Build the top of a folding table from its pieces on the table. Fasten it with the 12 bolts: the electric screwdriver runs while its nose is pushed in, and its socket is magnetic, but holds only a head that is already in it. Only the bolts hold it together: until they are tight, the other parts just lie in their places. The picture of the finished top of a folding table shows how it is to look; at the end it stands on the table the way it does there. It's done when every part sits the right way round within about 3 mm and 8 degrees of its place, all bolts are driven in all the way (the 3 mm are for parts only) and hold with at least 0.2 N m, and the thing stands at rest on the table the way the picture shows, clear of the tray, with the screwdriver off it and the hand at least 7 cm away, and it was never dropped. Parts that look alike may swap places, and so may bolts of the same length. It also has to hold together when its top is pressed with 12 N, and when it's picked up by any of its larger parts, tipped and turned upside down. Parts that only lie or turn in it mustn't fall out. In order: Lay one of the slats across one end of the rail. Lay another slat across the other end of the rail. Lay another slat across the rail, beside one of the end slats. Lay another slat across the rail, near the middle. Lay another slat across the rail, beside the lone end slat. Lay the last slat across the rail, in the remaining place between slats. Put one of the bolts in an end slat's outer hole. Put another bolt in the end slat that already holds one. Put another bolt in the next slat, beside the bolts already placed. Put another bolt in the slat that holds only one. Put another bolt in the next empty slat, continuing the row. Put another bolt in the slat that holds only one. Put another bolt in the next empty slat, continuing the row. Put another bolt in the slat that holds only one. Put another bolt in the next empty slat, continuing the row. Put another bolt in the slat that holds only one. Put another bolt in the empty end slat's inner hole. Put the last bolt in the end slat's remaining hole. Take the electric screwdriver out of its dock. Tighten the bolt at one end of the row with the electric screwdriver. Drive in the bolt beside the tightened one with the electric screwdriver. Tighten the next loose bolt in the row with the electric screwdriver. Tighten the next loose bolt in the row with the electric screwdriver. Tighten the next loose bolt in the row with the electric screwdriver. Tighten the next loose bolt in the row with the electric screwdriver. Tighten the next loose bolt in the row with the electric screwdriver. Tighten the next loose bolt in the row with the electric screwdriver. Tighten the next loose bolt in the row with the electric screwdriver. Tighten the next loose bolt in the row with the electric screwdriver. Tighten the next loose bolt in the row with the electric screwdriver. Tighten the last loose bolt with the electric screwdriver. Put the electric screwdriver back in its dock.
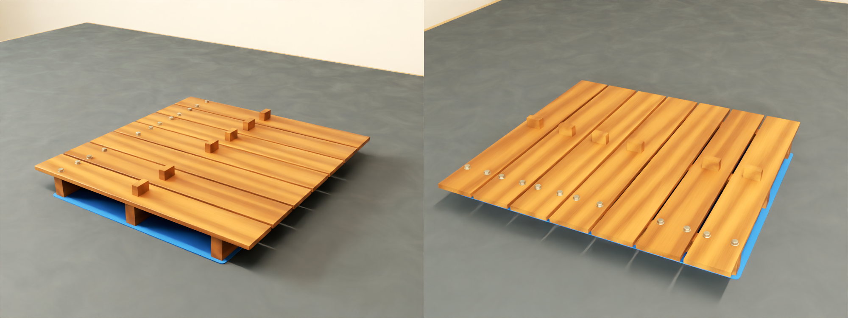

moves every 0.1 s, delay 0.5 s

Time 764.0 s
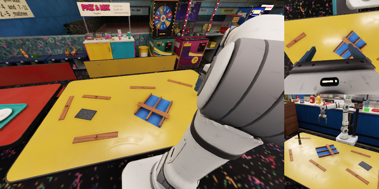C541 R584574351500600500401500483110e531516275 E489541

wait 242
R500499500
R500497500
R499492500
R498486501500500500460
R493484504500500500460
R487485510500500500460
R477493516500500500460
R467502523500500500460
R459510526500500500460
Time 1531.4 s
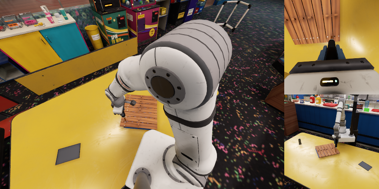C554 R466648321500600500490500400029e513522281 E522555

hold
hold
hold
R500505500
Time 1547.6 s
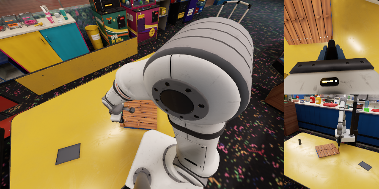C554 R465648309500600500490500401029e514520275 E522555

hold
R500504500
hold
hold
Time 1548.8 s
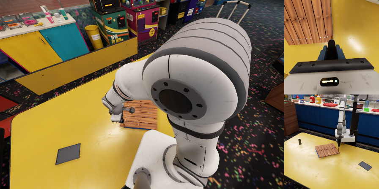C554 R465648309500600500490500401029e514520275 E522555

R500504500
hold
R500504500
hold
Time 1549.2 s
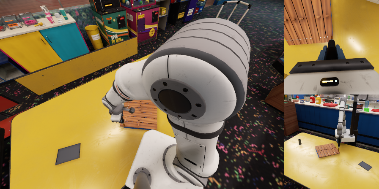C554 R465648309500600500490500401029e514520275 E522555

R500505500
hold
R500504500
hold
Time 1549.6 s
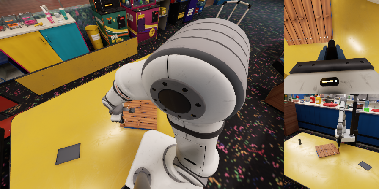C554 R465648309500600500490500401029e514520275 E522555

R500504500
hold
R500505500
hold
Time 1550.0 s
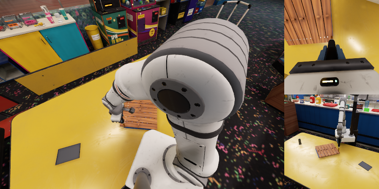C554 R465648309500600500490500401029e514520276 E522555

hold
hold
hold
hold
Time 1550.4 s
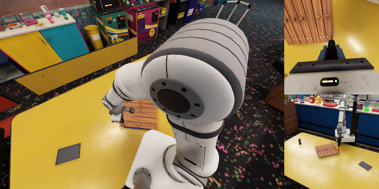C554 R465648309500600500490500400029e514520275 E522555

hold
hold
hold
hold
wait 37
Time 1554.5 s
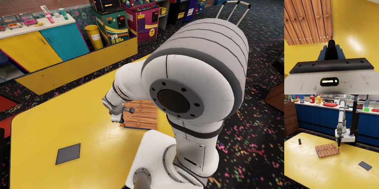C554 R465648309500600500490500401029e514520276 E522555

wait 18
R500504500
R500503500
R500501500
R500494500
R501486500
R501476500
R500467500
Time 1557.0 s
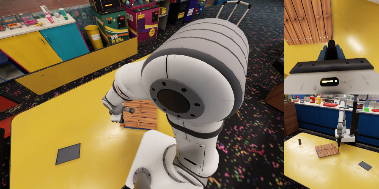C554 R465648309500600500490500401029e514520275 E522555

R499464500
R500465500
R502467502
R506468505
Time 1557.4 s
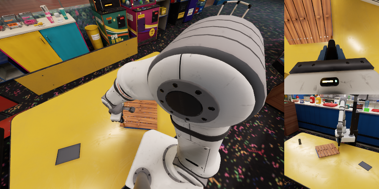C555 R466643309500600500490500401029e518518273 E522555

R514473513
R523478522
R531484531
R536487536
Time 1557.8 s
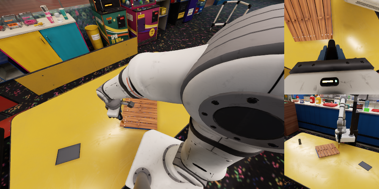C554 R466629309500600500490500401029e526515267 E522555

R538490538
R539493537
R540495537
R542495539
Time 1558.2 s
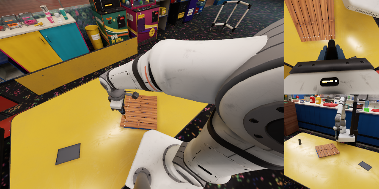C554 R474619318499600500490500401029e533514265 E522555

R542495541
R541496541
R540498539
R540498538
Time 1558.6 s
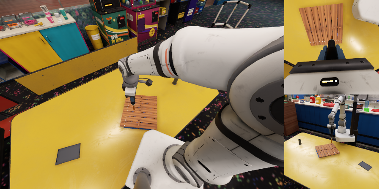C555 R490616333499600500490500401029e537514267 E522555

R541498538
R541497539
R541499538
R540501537
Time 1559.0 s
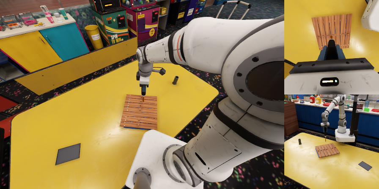C555 R507615349499600500490500401029e538515274 E522555

R539502538
R539502539
R540503539
R540504539
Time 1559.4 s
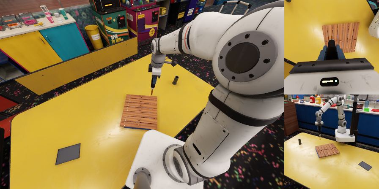C555 R524614365499600500490500401029e541517283 E522555

R539504539
R539503539
R540503539
R540504538
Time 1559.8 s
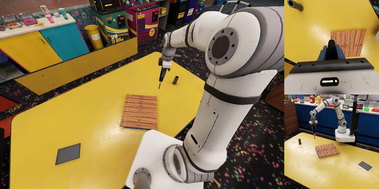C555 R540615381500600500490500401029e545522296 E522555

R540506538
R540507538
R540509537
R539510536
